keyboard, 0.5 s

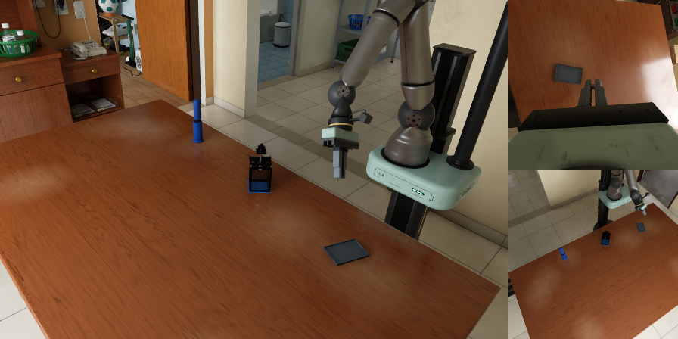R 259 596 948, -1 81 -59, -77 -38 -51, 6. Base. Camera 848, 2 53 85, 100 -4 0

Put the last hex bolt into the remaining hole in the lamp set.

> a50 r58 w25 i4 q17 j11 x6
